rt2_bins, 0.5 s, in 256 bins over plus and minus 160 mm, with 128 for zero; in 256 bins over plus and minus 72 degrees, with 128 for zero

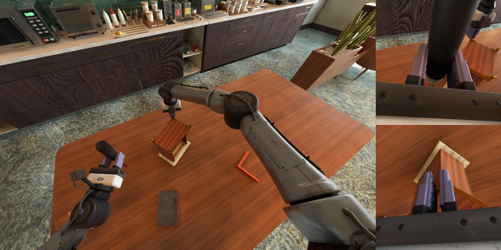R 693 -172 209, 3 -1 -100, -27 -96 0, 9. L 512 126 309, 87 -49 -1, -49 -87 0, 30. Base. Head -27 54. Camera 225 -33 761, 52 -27 -81, -45 -89 0

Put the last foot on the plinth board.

0 128 128 128 128 128 128 191 129 124 124 128 128 127 255 128 128 128 128 128
